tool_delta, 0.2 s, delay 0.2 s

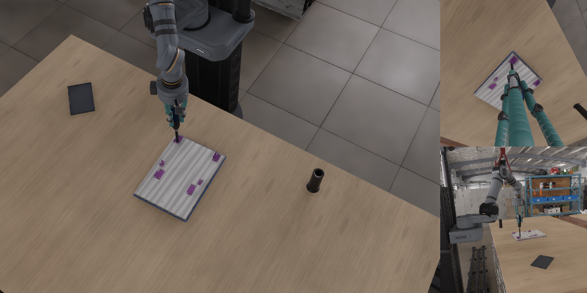R -135 1302 940, -2 100 0, 52 1 85, 30. Base. Camera 1475, 1 84 54, 100 -2 0

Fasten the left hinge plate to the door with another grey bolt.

R501500506500500500479 B500500500
